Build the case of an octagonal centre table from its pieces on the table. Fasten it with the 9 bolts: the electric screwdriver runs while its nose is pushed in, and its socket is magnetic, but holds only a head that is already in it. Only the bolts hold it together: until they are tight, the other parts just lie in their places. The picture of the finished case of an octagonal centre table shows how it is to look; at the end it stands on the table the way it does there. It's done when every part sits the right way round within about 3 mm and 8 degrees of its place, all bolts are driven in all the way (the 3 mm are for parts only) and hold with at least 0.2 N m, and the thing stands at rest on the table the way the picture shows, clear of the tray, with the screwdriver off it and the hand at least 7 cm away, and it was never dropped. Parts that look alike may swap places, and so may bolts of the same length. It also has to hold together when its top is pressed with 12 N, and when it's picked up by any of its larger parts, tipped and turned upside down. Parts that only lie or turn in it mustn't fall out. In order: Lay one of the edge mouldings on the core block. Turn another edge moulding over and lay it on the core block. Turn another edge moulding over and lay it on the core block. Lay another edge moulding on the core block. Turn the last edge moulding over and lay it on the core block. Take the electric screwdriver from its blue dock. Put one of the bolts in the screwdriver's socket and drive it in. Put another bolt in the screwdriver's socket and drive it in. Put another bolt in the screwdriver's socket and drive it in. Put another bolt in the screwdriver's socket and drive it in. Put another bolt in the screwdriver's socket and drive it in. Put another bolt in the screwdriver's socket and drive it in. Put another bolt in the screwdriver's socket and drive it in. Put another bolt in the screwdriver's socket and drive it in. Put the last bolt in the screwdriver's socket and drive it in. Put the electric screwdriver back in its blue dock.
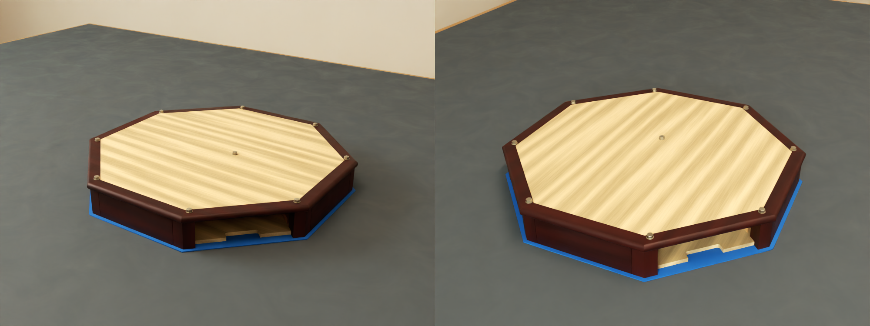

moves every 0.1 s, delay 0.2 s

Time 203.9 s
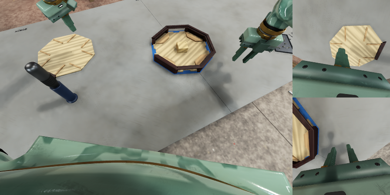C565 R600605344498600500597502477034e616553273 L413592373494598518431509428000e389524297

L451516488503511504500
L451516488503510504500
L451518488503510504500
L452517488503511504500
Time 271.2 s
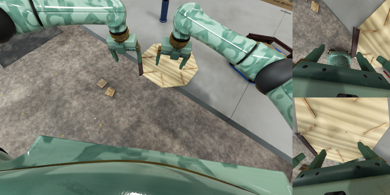C565 R525614344491600501599509487100e582562294 L478613351508600499599491487100e414540310

B499456560
B499461552
B499468543
B499476533
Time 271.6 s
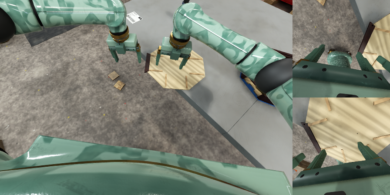C565 R525614344491600501599509487100e582562293 L478613351508600499599491487100e414540311

B499483522
B499491511
hold
hold
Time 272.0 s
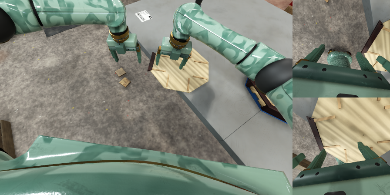C565 R525614344491600501599509487100e581562292 L478613351508600499599491487100e414540312

hold
hold
hold
hold
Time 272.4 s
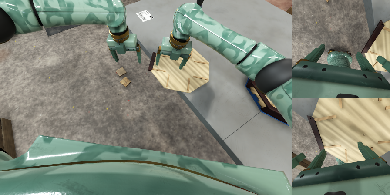C565 R525614344491600501599509487100e581562292 L478614351508600499599491487100e415540312

hold
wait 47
R501499499 L501499499500500499460
R508498498 L504497497503497495460
R517497495 L508495494506494490460
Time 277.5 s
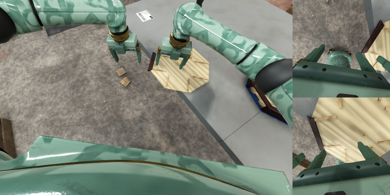C565 R525614344491600501599509487100e582562292 L478613351509600499599491487092e414540312

R530495492 L514491490509490482464
R542493490500501500500 L520487486512487475500
R549492488 L523483484512485469500
R551491487 L524481483512485466500
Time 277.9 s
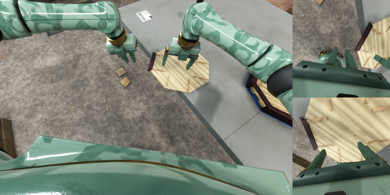C565 R537612341491600502599509486100e592562288 L484610347532594514595468498026e403542307

R552492488 L524480482511486465500
R552492489499501500500 L524479481510488464500
R551493489 L523479481509490464500
R549493489 L521478481508491464500
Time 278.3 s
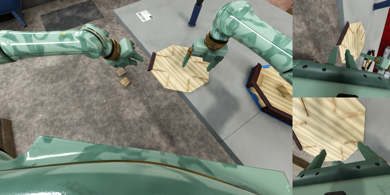C565 R559609336491600502599509485100e608559278 L494602340567564538567426506026e390555296

R549493488 L519478481507493464500
R549492488 L517479481506494465500
R550493488499501500500 L513483485505495470500
R551493489 L508488489504496478500
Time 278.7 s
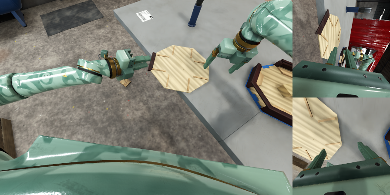C565 R580606332491600502598509485100e620556267 L503592332584521550522403503026e389580277

R551492488 L504493494502498487500
R551492488500501499500
R552492487
R551492486
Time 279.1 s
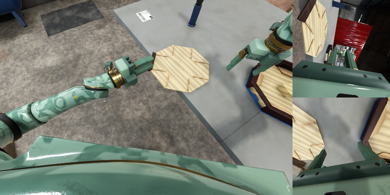C565 R602603327491600502598509484100e627552257 L505589329585501553501400500026e394592266

R550492486500501500500
R548493488
R538494491
R526496493
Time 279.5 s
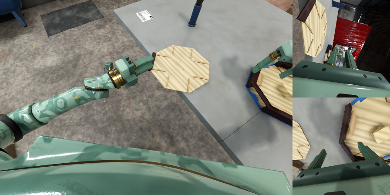C565 R624600322491600502598509483100e631549249 L505589329585501553501400500026e395592265

R513498496
R504499499
hold
hold
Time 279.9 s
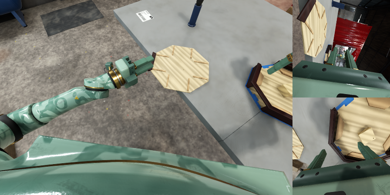C565 R631599320491600502598509483100e632548247 L505589329585501553501400500026e395592265

hold
hold
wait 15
L500504499
L500511499
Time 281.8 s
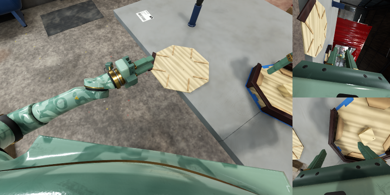C565 R631599320491600502598509483100e632548247 L505589329585501553501400500026e395592265

L500523499
L499536499
L499546498
L499549499
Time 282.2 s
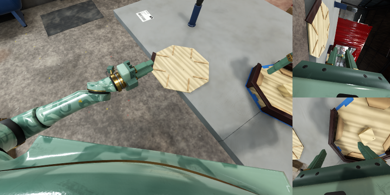C565 R631599320491600502598509483100e632548247 L505599329585501553501400500026e397596261

L500545499
L501538499
L503528500
L506518503
